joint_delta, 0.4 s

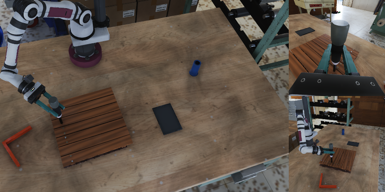R joints 57 46 105 47 93 2, 393 -186 170, 72 62 -31, 65 -76 -1, 29. Camera 1003 -117 1210, -47 24 -85, 32 94 8

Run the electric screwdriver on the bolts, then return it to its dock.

R498496502501496504471
